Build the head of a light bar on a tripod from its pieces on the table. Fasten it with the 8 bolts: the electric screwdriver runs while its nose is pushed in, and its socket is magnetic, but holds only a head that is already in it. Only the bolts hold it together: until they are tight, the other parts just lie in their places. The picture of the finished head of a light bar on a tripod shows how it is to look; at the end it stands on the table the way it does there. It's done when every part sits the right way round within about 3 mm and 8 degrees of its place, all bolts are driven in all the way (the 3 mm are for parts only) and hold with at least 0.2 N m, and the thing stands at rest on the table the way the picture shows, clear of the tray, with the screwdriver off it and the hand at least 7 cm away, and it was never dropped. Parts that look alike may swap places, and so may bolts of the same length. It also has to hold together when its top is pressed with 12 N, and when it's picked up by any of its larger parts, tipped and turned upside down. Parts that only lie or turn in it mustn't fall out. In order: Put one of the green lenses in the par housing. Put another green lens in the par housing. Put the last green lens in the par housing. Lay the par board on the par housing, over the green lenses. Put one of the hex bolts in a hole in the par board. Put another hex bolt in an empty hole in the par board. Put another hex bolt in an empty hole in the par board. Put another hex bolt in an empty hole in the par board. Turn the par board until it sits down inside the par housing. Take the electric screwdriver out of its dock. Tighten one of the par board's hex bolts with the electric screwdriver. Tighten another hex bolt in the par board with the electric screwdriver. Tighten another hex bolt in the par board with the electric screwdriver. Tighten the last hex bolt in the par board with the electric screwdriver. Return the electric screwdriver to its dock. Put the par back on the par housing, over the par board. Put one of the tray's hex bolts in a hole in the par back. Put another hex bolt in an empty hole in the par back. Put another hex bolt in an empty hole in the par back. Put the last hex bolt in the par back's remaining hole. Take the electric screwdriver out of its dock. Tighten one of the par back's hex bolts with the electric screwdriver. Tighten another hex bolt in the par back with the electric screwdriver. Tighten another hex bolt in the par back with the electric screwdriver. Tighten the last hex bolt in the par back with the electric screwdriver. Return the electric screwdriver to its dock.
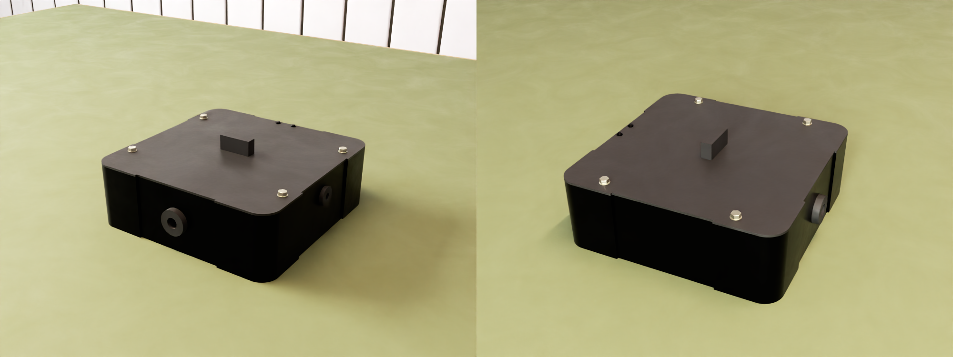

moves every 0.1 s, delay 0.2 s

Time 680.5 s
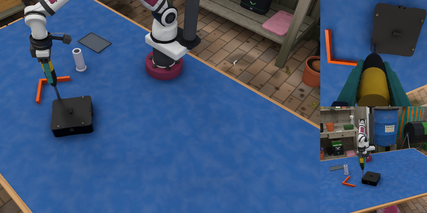C550 R400694452491600498517499402036

R501504500
hold
R502504501
hold
hold
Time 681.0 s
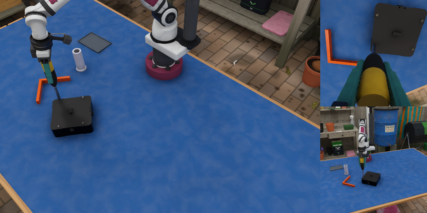C550 R400694452491600498517499402036

R501504501
hold
hold
hold
R501505501
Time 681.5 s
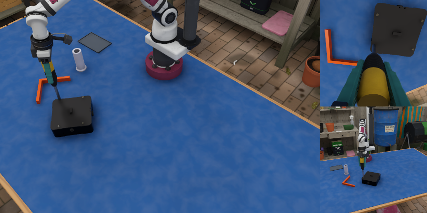C550 R400694452490600497517499402036

hold
hold
hold
hold
R501504501
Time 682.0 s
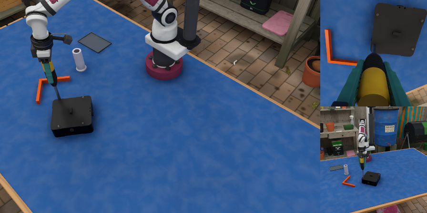C550 R400694452491600497517499402036

hold
R501505501
hold
hold
hold
hold
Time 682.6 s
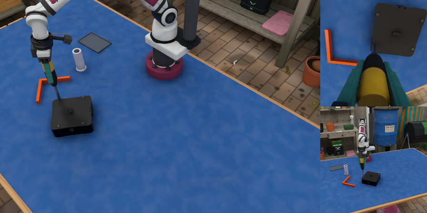C550 R400694452491600497517499402036

hold
hold
R501504501
hold
R501505501
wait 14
R501504501
R501503501
R501500501
R501498500
R501498500
hold
R501500501
R502500502
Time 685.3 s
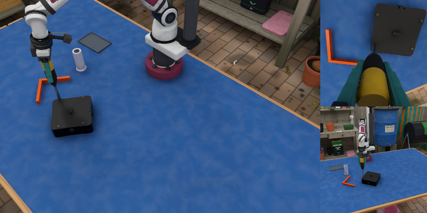C550 R400693452491600498517499402036

R503500502
R502500502
R501499502
R500499502
R499499501
